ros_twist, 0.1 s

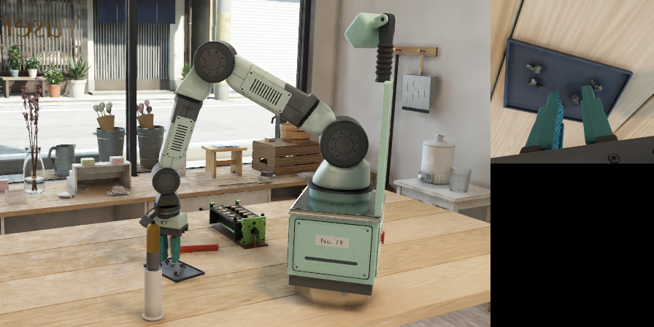R 439 2 41, -1 -12 -99, 100 -9 0, 24. Camera -154 1513 623, 25 -95 -20, -97 -26 3

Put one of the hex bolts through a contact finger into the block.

twist: {linear: {x: 0.001, y: -0.001, z: -0.003}, angular: {x: 0.00, y: 0.00, z: 0.00}}
gripper: {position: 0.024}
